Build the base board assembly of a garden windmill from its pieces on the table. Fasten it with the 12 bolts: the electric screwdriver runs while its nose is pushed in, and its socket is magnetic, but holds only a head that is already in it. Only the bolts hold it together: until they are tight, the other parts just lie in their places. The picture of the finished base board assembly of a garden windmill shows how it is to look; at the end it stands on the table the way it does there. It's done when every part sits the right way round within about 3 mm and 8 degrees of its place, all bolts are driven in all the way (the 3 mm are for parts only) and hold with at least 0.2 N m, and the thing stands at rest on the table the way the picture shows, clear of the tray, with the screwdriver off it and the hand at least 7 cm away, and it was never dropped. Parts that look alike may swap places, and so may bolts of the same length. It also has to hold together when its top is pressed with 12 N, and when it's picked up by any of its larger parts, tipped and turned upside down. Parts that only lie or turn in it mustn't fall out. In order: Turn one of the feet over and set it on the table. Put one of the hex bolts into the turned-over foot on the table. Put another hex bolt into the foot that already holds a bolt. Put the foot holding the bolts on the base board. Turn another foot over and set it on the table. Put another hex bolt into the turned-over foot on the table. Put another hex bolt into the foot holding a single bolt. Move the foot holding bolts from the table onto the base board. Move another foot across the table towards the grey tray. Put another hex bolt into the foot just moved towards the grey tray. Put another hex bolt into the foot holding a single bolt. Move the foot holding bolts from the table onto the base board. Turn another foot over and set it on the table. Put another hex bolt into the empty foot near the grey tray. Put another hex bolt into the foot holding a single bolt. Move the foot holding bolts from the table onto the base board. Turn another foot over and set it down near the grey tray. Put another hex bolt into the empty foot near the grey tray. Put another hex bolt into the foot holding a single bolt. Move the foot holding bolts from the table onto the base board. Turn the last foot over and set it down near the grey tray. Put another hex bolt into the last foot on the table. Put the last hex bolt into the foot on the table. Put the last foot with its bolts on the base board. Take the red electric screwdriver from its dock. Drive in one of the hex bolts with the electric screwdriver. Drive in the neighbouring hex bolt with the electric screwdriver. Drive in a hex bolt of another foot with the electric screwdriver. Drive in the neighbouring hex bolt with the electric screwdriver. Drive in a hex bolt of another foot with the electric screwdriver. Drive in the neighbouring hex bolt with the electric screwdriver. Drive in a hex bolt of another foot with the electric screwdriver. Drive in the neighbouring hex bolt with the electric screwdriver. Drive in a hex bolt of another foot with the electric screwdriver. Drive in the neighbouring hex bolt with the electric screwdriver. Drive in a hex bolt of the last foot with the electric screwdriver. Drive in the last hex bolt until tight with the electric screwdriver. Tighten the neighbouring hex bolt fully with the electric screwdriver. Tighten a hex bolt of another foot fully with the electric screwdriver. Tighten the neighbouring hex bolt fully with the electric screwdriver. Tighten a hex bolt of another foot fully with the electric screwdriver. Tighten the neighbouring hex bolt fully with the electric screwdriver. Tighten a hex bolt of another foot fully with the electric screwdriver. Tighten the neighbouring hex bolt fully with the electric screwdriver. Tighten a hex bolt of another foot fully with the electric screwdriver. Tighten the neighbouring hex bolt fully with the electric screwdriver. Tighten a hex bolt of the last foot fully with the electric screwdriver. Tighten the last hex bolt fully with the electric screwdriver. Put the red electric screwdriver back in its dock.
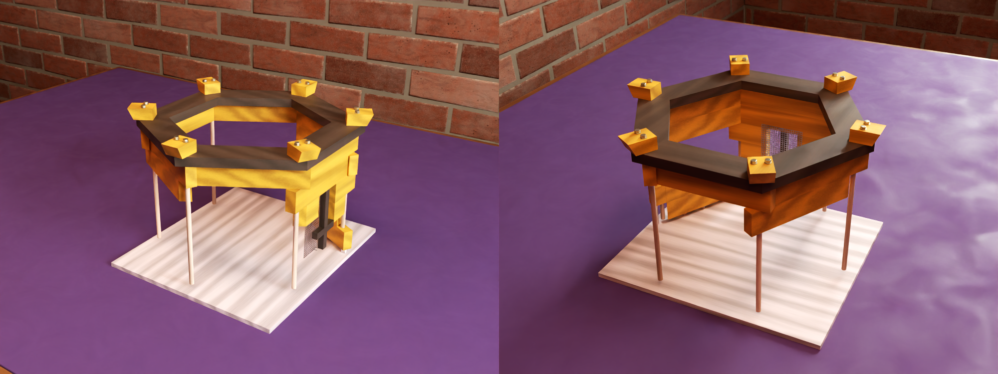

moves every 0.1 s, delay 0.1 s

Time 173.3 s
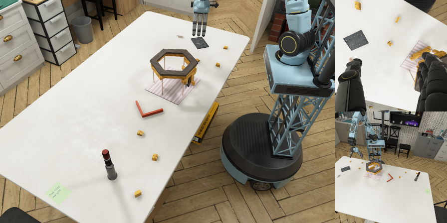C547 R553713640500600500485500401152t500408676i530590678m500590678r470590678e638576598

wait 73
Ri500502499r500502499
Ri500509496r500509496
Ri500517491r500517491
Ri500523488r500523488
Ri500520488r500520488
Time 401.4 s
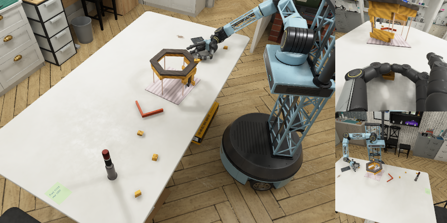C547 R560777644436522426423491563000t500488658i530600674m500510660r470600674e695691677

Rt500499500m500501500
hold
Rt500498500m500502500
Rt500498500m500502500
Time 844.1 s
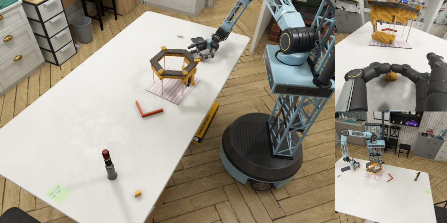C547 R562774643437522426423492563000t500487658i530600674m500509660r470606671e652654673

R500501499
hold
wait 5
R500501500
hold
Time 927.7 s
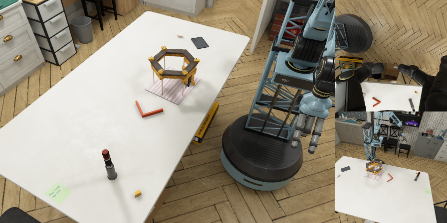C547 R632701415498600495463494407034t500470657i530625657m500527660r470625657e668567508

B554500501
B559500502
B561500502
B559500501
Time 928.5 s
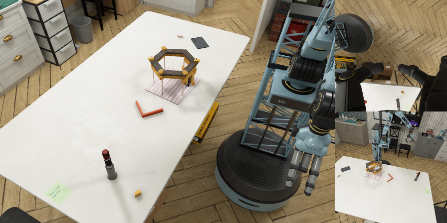C547 R614701375498600495463495407034t500470657i530625657m500527660r470625657e651567468

R499499502 B504500497
R496499503 B500500490
R490500504500502500500 B499500482
R486501506500503500500 B500500475
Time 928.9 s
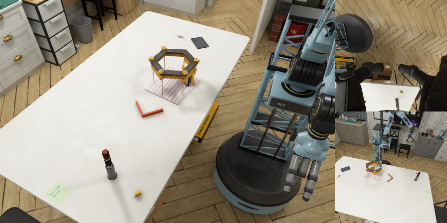C547 R611701373498600495462495408034t500470657i530625657m500527660r470625657e649567464

R485500508500504500500 B500500468
R485499508499503500500 B500500461
R485500507500503500500 B499500455
R486500509500503500500 B499500448
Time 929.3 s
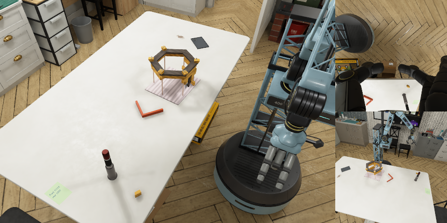C547 R594701381497600495450495414034t500470657i530625657m500527660r470625657e645567467

R487500509500503500500 B500500442
R488500509500503500500 B500500437
R489500508500503500500 B500500433
R491500508500503500500 B500500429
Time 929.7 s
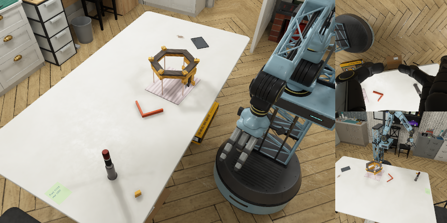C547 R570701400497600496433495426034t500470657i530625657m500527660r470625657e638567472

R492499508 B500500425
R494500507500502500500 B500500422
R495500507 B500500420
R496500506500501501500 B500500418
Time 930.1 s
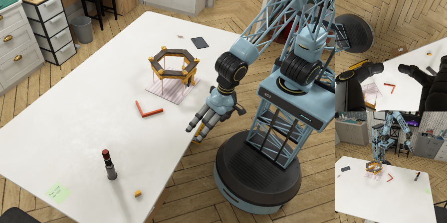C547 R546701427496600497417495445034t500470657i530625657m500527660r470625657e630567480

R497500505500501501500 B500500418
R499499503500501500500 B500500418
B500500419
B500500419
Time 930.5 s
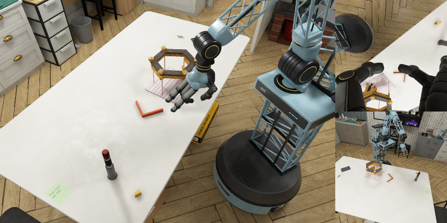C547 R530701460495600498405495468034t500470657i530625657m500527660r470625657e625567490

R501500499 B500500422
R501500497500499500500 B500499425
R501500494 B500499429
R501500492500498500500 B500499432
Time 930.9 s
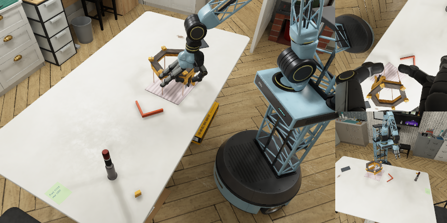C547 R523701492495600499401495490034t500470657i530625657m500527660r470625657e622567500

R501500491 B500499437
R501500490500498500500 B500499443
R500500488500497500500 B500499449
R500500486 B499499455
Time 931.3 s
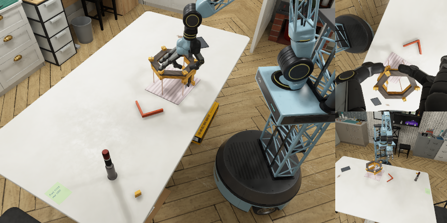C547 R523701516495600500400495506034t500470657i530625657m500527660r470625657e622567508

R499500486500497500500 B499499461
R499499485500497500500 B500499468
R498500484500497500500 B500499476
R498500483500497500500 B500499484
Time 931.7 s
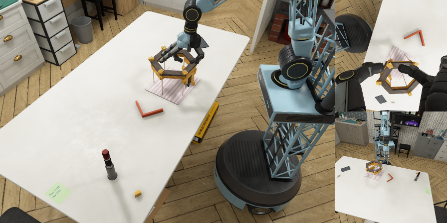C547 R524701527495600500401495514034t500470657i530625657m500527660r470625657e622567512

R499500482500496500500 B500499491
R498499482500496500500
R498500484500497500500
R499500488
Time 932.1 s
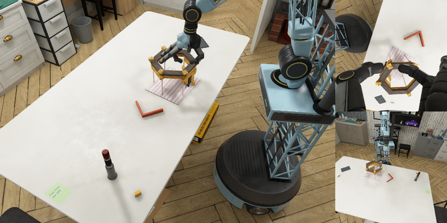C547 R524701524495600500401495511034t500470657i530625657m500527660r470625657e622567512

R500500494500499500500
hold
hold
R500500500
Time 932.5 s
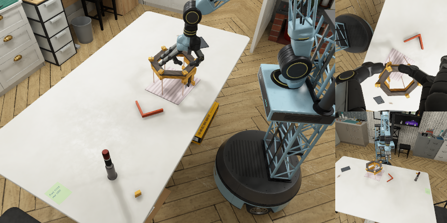C547 R523701521495600500401495510034t500470657i530625657m500527660r470625657e622567511

hold
hold
hold
B500500500
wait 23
R500498499t500499500m500501500
R499493498
R498490493
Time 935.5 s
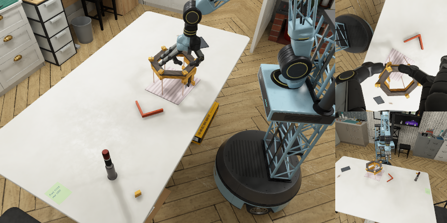C547 R523700520495600500401495510034t500470657i530625657m500528660r470625657e622567511

R495493481500499500500
R492501468500498500500
R489510458500496500500
R488515454500495500500
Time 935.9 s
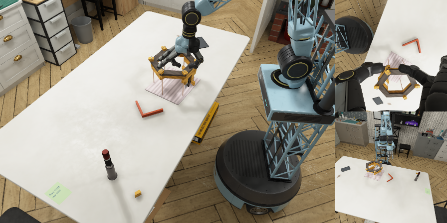C547 R521699511495600500400495508035t500470658i530625657m500528660r470625657e622567510

R487518453500494500500
R487520453500493500500
R487521453499492500500
R487521453499492501500
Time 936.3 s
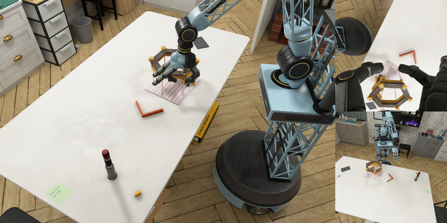C547 R514708489496600500400496497035t500470658i530625657m500528660r470625657e609571505

R487521453499492501500
R488522453500492501500
R487522454500492500500
R487522455499491500500
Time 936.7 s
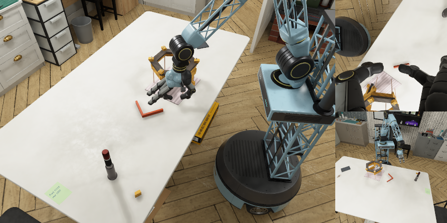C547 R509717469496600500401496485035t500470658i530625657m500528660r470625657e597576499

R486521455499491501500
R486520454499491501500
R487521452500491501500
R487522453500491501500
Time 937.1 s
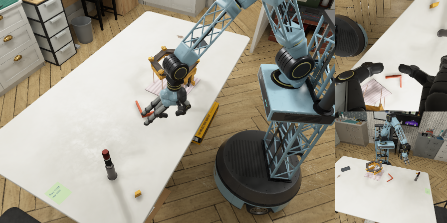C547 R503725452496600499404496474036t500470658i530625657m500528660r470625657e589582493

R488522453499491501500
R488521453499491501500
R487521454499492501500
R486521454499492500500
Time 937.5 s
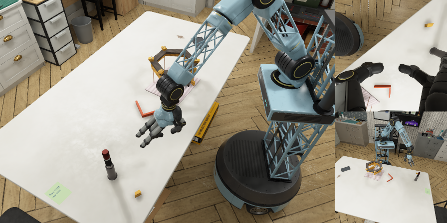C547 R497734432496600498408495461036t500470658i530625657m500528660r470625657e578591483

R487521455499493500500
R488522456500493501500
R489522455500493501500
R488522456499494501500
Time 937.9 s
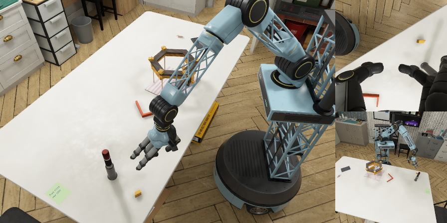C547 R492743413496600498413496452036t500470658i530625657m500528660r470625657e568603473

R488520461499496501500
R490516469499497501500
R494512478
R496508488499499501500
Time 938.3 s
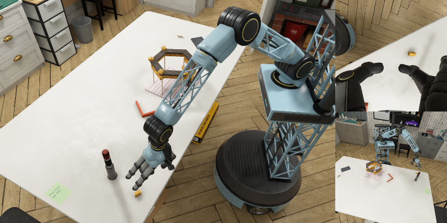C547 R487751398497600497416496447036t500470658i530625657m500528660r470625657e562615463

R499504495
hold
R500500500
hold
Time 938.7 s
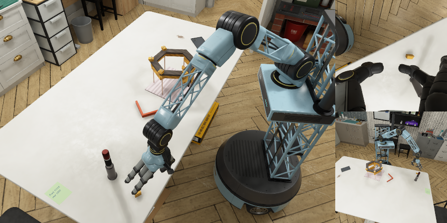C547 R486753396496600497416495446036t500470658i530625657m500528660r470625657e561618461

hold
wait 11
R500498500
R500493500
R497488499500499500500t500502500m500498500
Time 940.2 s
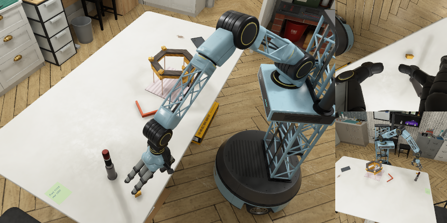C547 R486752396496600497416495446036t500470658i530625657m500528660r470625657e561618461

R491488496500495500500t500501500m500499500
R484492493500490500500t500503500i500498502m500497499r500498501
R479500491501482500500t500504499i500493506m500495498r500494505
R476505491500475500500i500493506m500495498r500493506
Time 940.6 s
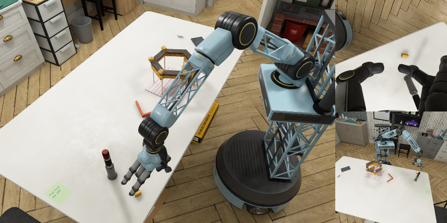C547 R482748393496600497422495438032t500471657i530624658m500526659r470623658e560619461

R477508491500472500500t500503499i500492506m500496499r500492506
R478510492500471500500t500502500i500492506m500497500r500492506
R481511492500470501500t500502500i500492506m500497500r500492506
R483513494499470501500t500503500i500492505r500492505
